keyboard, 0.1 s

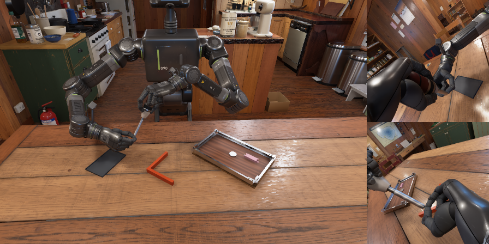R -195 533 706, 78 39 49, 53 0 -85, 0, tips 18 39 106, 19 51 108, 6 45 62, -10 43 56, -22 42 51. L -144 420 742, -42 87 -25, 76 49 43, 26, tips 16 -26 124, 24 -66 125, 6 -68 125, -10 -43 56, -22 -42 51. Base. Camera 658, 0 54 84, 100 0 0

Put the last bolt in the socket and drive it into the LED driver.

L> f1 w1 x15
